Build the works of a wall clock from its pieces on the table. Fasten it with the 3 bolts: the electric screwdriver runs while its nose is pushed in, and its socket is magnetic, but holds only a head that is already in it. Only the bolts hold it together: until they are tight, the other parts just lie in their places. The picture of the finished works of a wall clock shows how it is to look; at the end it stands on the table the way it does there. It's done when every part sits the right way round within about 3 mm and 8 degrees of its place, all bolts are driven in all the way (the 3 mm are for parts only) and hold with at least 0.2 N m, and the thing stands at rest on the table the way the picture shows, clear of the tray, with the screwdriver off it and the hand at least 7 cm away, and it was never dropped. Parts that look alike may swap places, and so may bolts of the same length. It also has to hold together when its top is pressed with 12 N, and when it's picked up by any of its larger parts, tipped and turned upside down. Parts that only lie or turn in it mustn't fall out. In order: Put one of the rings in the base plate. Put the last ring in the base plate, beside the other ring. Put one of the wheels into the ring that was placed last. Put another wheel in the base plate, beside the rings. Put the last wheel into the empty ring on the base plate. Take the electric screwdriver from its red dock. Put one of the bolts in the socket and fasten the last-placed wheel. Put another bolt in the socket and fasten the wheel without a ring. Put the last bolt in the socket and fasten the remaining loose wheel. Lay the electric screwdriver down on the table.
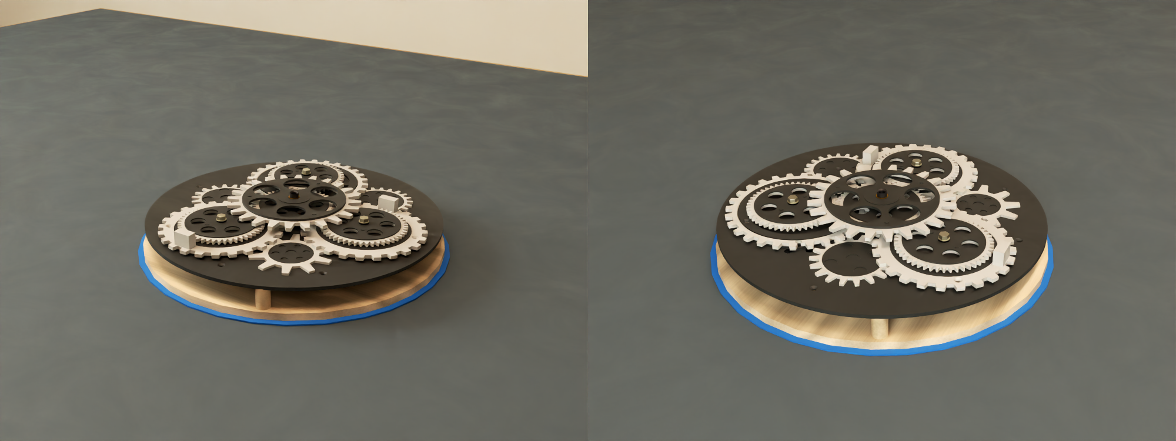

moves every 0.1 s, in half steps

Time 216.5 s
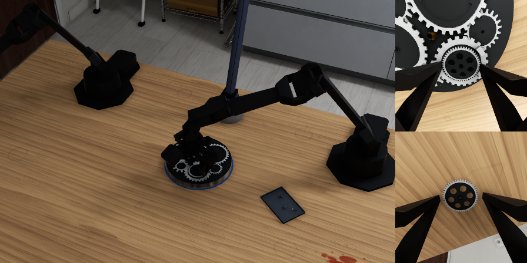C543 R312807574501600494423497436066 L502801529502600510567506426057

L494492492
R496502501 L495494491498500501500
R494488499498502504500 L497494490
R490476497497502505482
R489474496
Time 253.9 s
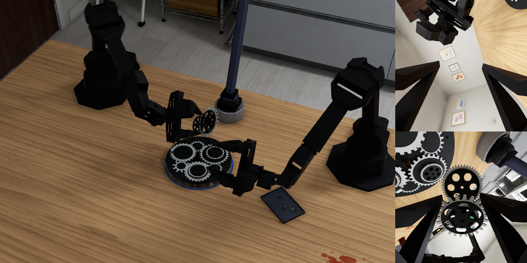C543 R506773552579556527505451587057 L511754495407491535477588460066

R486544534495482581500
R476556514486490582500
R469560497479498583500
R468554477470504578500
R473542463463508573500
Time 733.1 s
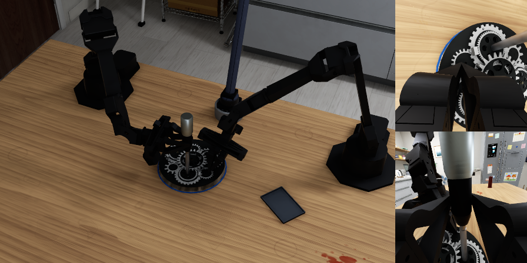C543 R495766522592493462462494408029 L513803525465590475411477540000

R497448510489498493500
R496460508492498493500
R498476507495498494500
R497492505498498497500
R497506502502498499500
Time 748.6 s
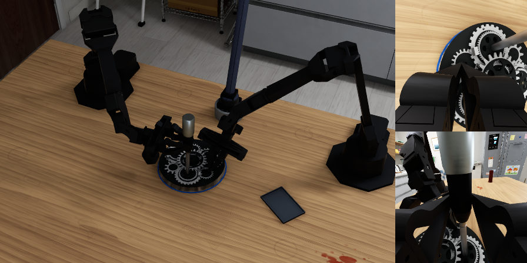C543 R495767522593501463463496407029 L513803525465591475411477540000

hold
hold
hold
hold
hold
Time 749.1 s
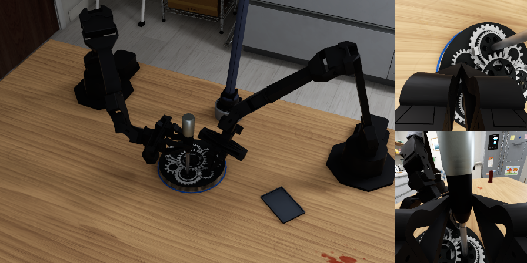C543 R495767522593501463463496407029 L513803525465591475411477540000

hold
hold
hold
hold
hold
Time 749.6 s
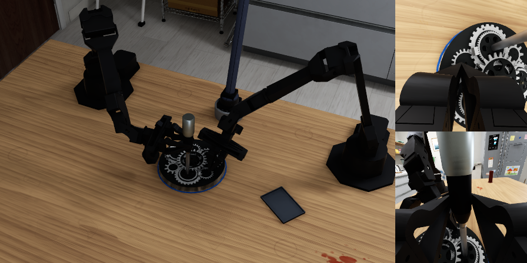C543 R496767522593500463463496407029 L513803525465591475411477540000

hold
hold
hold
hold
hold
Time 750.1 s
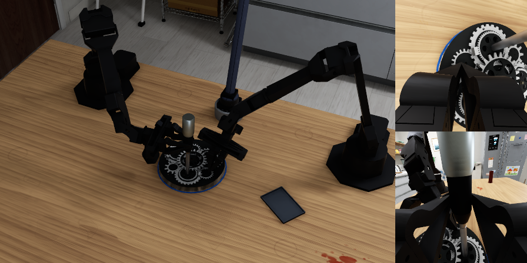C543 R496767522593500463463496407029 L513803525465591475411477540000

hold
hold
hold
hold
hold
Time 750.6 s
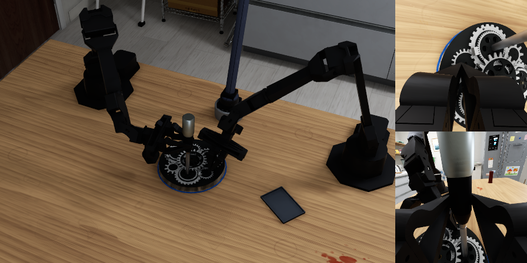C543 R495766522593500463463495407029 L513803525465591475411477540000

hold
hold
hold
hold
hold
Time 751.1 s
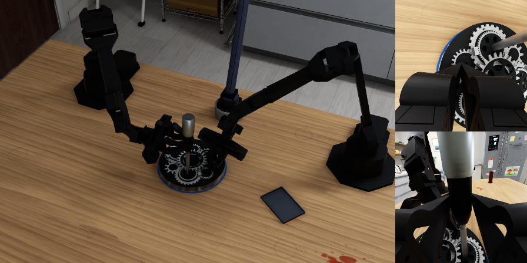C543 R496766522593500463463495407029 L513803525465591475411477540000

hold
hold
hold
hold
hold
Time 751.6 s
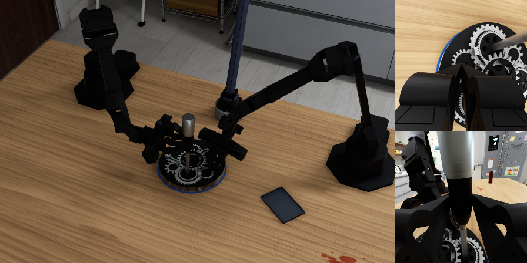C543 R496766522593500463463495407029 L513803525465591475411477540000

hold
R500402500
hold
hold
hold
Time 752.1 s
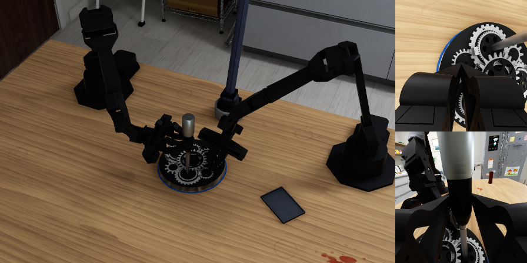C543 R496766522593500463463495407029 L513803525465591475411477540000

hold
hold
hold
hold
hold
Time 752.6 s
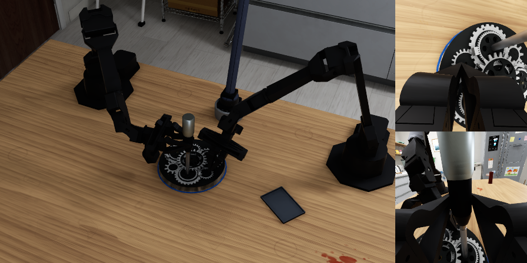C543 R496766522593500463463495407029 L513803525465591475411477540000

hold
hold
hold
hold
hold
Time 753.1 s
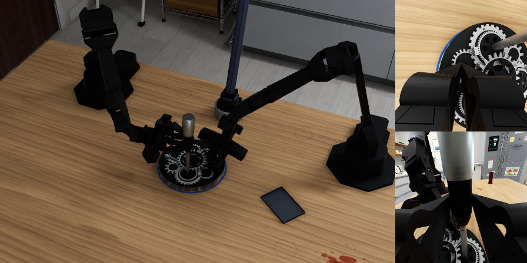C543 R496766522593500463463495407029 L513803525465591475411477540000

hold
hold
hold
hold
hold
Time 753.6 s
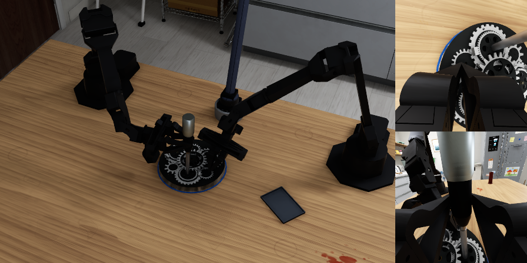C543 R496765522593500463463495407029 L513803525465591475411477540000

hold
hold
hold
hold
hold
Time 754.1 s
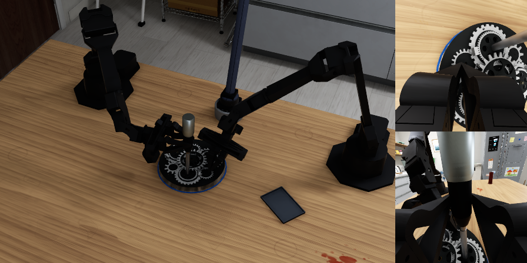C543 R496765522593499463463495407029 L513803525465591475411477540000

hold
hold
hold
hold
hold
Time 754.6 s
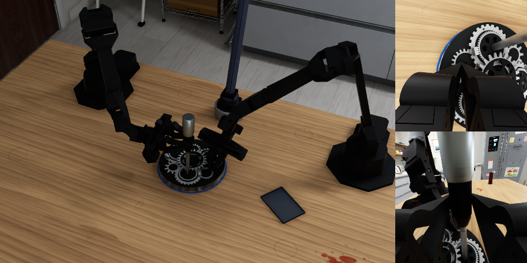C543 R496765522593499463463495407029 L513803525465591475411477540000

hold
hold
hold
hold
hold
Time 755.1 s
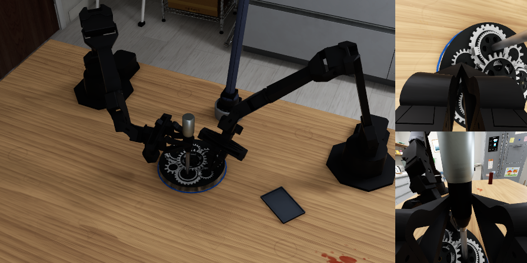C543 R496765522593499463463495407029 L513803525465591475411477540000

hold
hold
hold
hold
hold
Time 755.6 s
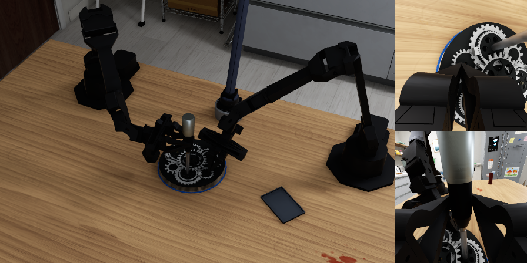C543 R496765522593499463463495407029 L513803525465591475411477540000

hold
hold
hold
hold
hold
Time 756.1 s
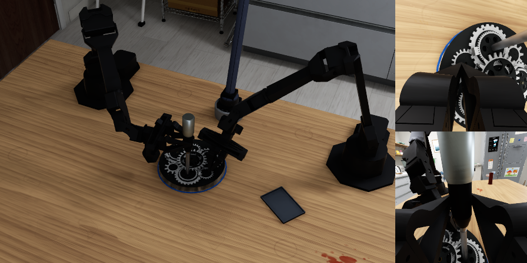C543 R496765522593499463463495407029 L513803525465591475411477540000

hold
hold
hold
hold
hold
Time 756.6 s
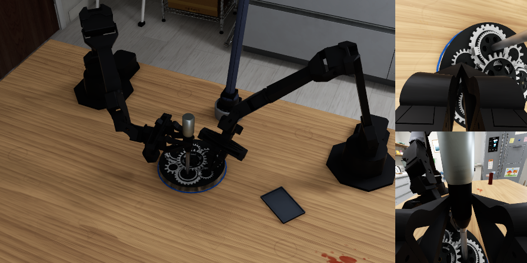C543 R496765522593499463463495407029 L513803525465591475411477540000

hold
hold
hold
hold
hold
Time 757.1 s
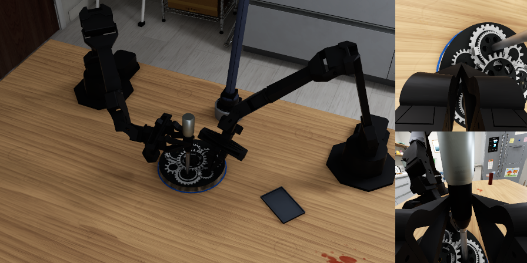C543 R496764522593499463463495407029 L513803525465591475411477540000

hold
R500418500
R498430501491500489500
R497444500494502489500
R497452500495502491500
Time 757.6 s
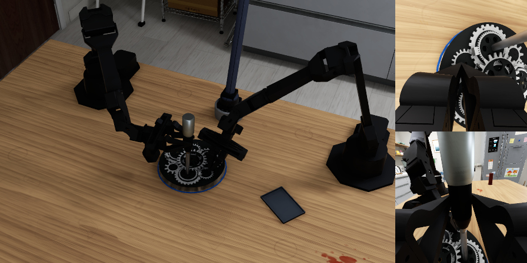C543 R496764522593499463463495407029 L513803525465591475411477540000

R499460498
R499468498495500494500
R497474500496500495500
R498480497498500497500
R498486497499500498500
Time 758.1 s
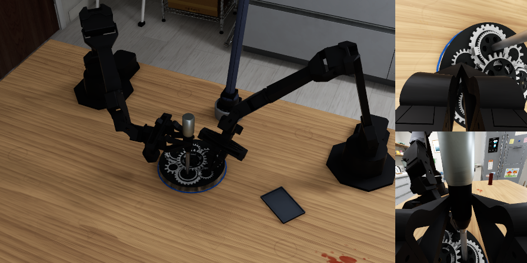C543 R496764522593499463463495407029 L513803525465591475411477540000

R498490497
hold
R498490497
hold
hold
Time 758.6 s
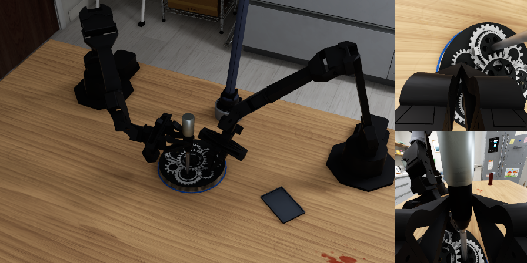C543 R496764522593499463463494407029 L513803525465591475411477540000

hold
hold
hold
R498492497
hold
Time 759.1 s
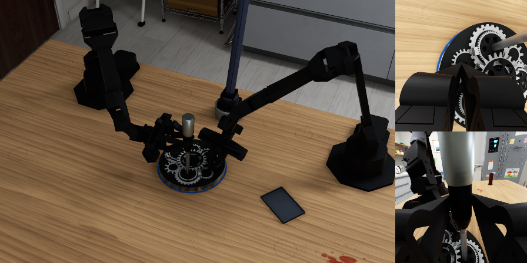C543 R496764522593499463463494407029 L513803525465591475411477540000

hold
hold
hold
hold
hold
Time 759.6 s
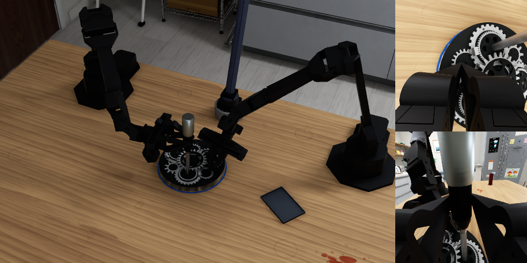C543 R496764522593499463463494407028 L513803525465591475411477540000

hold
hold
hold
hold
hold
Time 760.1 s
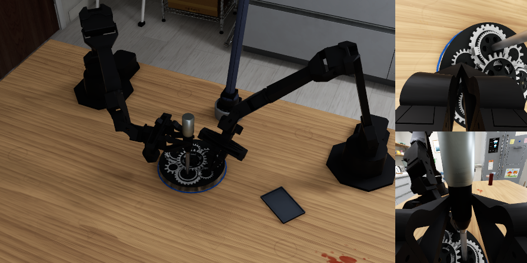C543 R496764522593498463463494407029 L513803525465591475411477540000

hold
hold
hold
hold
hold
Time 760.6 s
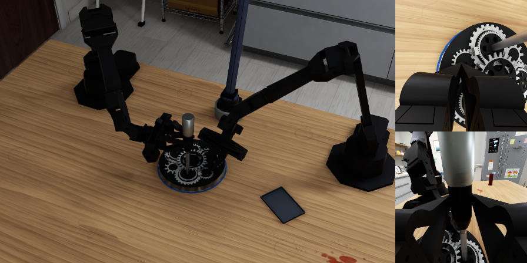C543 R496764522593498463463494407029 L513803525465591475411477540000

hold
hold
hold
hold
hold
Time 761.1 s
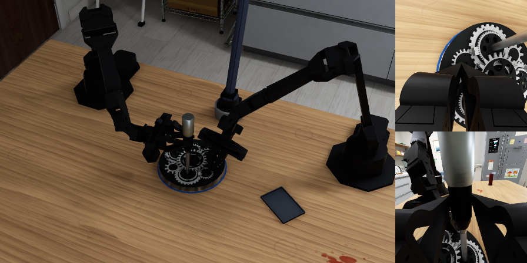C543 R496764522593498463463494407029 L513803525465591475411477540000

hold
hold
hold
hold
hold
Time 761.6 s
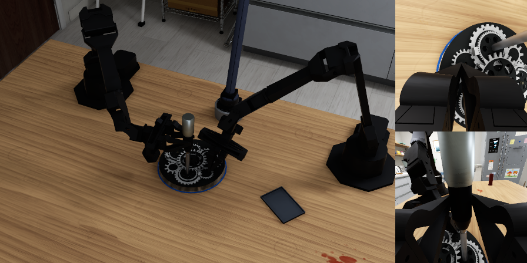C543 R496764522593498463463494407029 L513803525465591475411477540000

hold
hold
hold
hold
hold
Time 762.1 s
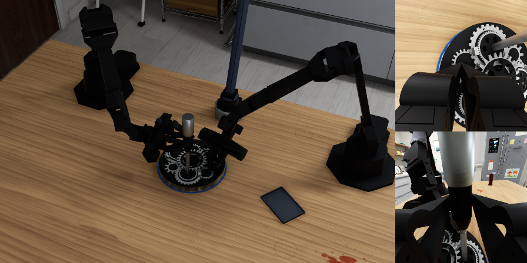C543 R496764522593498463463494407029 L513803525465591475411477540000

hold
hold
hold
hold
hold
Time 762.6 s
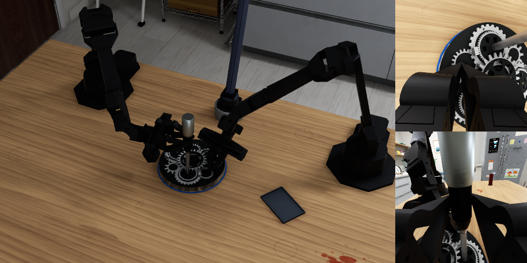C543 R496764522593498463463494407029 L513803525465591475411477540000

hold
hold
hold
hold
hold
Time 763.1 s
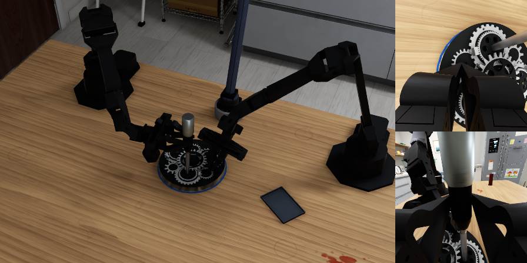C543 R496764522593498463463494407029 L513803525465591475411477540000

hold
hold
hold
hold
hold
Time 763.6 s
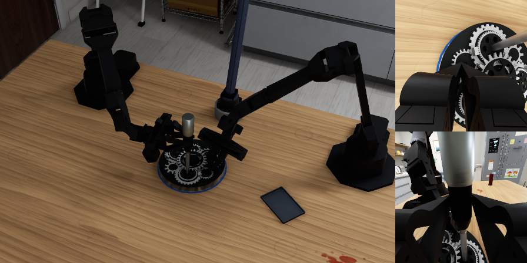C543 R496764522593498463463494407029 L513803525465591475411477540000

hold
hold
hold
hold
hold
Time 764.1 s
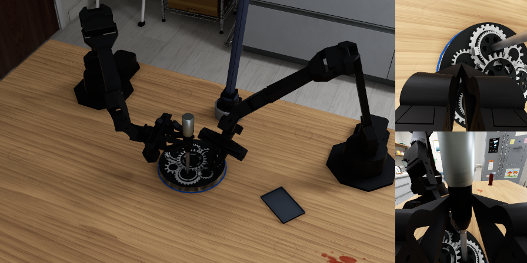C543 R496764522593498463463494407028 L513803525465591475411477540000

hold
hold
hold
hold
hold
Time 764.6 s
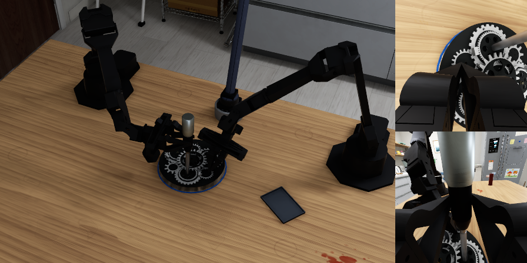C543 R496764522593498463463494407029 L513803525465591475411477540000

hold
hold
hold
hold
hold
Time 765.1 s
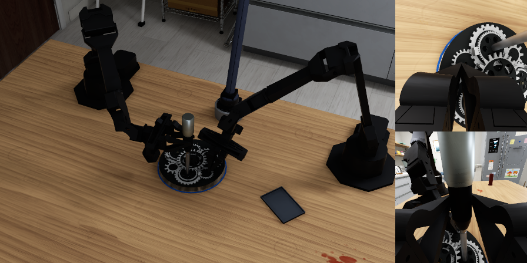C543 R496764522593498463463494407029 L513803525465591475411477540000

hold
hold
hold
hold
hold
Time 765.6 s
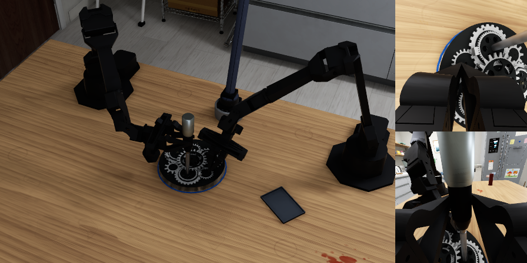C543 R496764522593498463463494407029 L513803525465591475411477540000

hold
hold
hold
hold
hold
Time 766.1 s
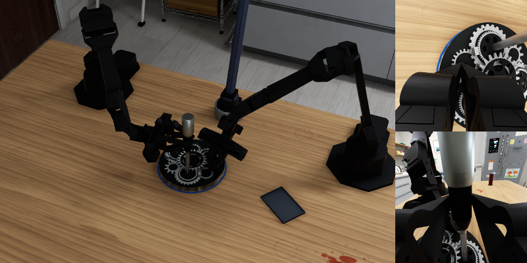C543 R496764522593498463463494407029 L513803525465590475411477540000

hold
hold
hold
hold
hold
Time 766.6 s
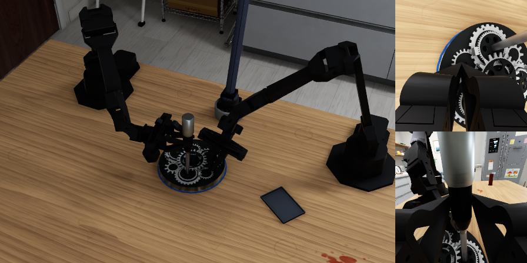C543 R496764522593498463463494407029 L513803525465590475411477540000

hold
hold
hold
hold
hold
